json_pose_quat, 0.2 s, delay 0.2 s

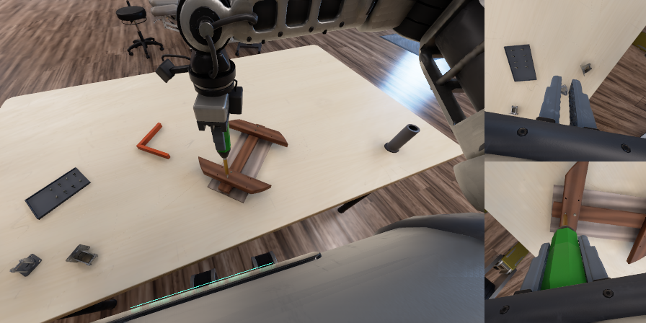R 371 -42 220, -1 0 -100, 95 -33 -1, 33. L 391 300 352, 0 0 -100, -94 -35 0, 12. Base. Head -15 55. Camera 110 -19 499, 55 -15 -82, -26 -97 0
{"right": {"position": [0.371, -0.042, 0.220], "rotation": [0.003, -0.814, -0.581, 0.002], "gripper": 0.033}, "left": {"position": [0.391, 0.300, 0.352], "rotation": [0.002, 0.822, -0.569, 0.000], "gripper": 0.012}, "base": [0.000, 0.000, 0.000], "head": [-0.261, 0.960]}

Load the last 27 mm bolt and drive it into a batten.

{"right": {"position": [0.371, -0.042, 0.221], "gripper": 0.000}, "head": [-0.259, 0.960]}
